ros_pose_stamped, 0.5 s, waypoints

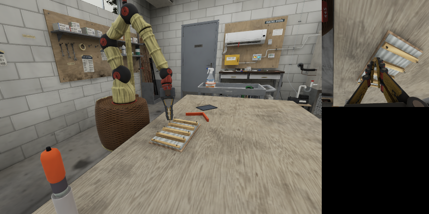R 406 -54 821, 21 -35 -91, 90 44 4, 6. Base. Camera 712 -817 1141, -41 86 -29, 91 42 -3
pose: {position: {x: 0.4056, y: -0.0543, z: 0.8206}, orientation: {x: 0.520, y: 0.828, z: -0.094, w: 0.187}}
gripper: {position: 0.0058}
base: {forward: 0.0000, left: 0.0000, turn_left: 0.000}

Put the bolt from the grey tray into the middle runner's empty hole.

pose: {position: {x: 0.4063, y: -0.0545, z: 0.8179}, orientation: {x: 0.522, y: 0.827, z: -0.092, w: 0.187}}
gripper: {position: 0.0034}
